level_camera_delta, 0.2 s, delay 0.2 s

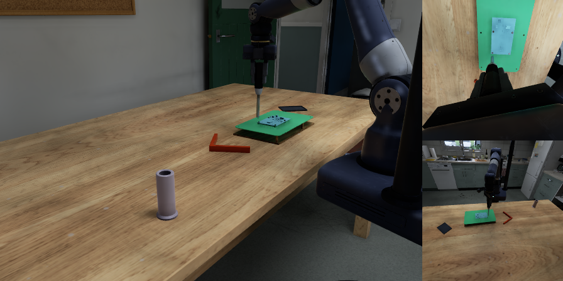R 168 216 1286, 0 100 1, 95 0 -31, 28. Base. Camera 417, 0 33 95, 100 1 0

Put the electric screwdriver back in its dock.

R466480428500500500472 B500500500
